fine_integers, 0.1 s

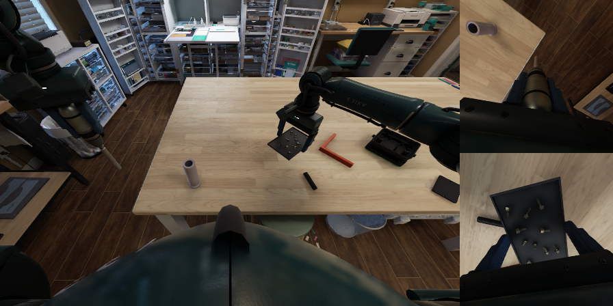R 527 -219 875, 0 0 -100, 78 63 0, 96. L 389 321 1038, 0 0 -100, -35 94 0, 33. Base. Head 0 48. Camera 109 1 1272, 67 0 -74, 0 -100 0
52728,-21883,87510,-13508,-28360,-38,9570,38875,32063,103785,-5620,30885,-1,3270,0,0,0,18,8391

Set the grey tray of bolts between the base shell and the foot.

52684,-21905,87823,-13512,-28373,-60,8574,38823,32062,103962,-5621,30879,7,0,-1966,-2869,31,27,8389
